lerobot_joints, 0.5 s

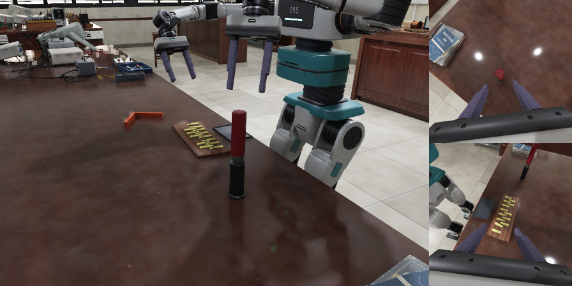R joints 91 49 -96 78 -52 74 -77, 518 -181 199, -8 61 -79, 99 14 0, 80. L joints 99 51 -85 94 -104 100 -97, 551 345 285, 26 24 -94, 68 -73 0, 70. Torso joints 363. Base. Camera 973 1037 489, -40 -82 -40, -90 44 0
{"right_j1.pos": 90.9, "right_j2.pos": 49.2, "right_j3.pos": -95.8, "right_j4.pos": 77.9, "right_j5.pos": -51.6, "right_j6.pos": 73.6, "right_j7.pos": -76.6, "right_grip.pos": 63, "left_j1.pos": 99.1, "left_j2.pos": 51.1, "left_j3.pos": -84.7, "left_j4.pos": 93.5, "left_j5.pos": -104.3, "left_j6.pos": 99.9, "left_j7.pos": -97.4, "left_grip.pos": 55, "t1.pos": 363.0, "forward.pos": 0.0, "left.pos": 0.0, "turn_left.pos": 0.0}

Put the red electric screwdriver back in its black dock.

{"done": true}
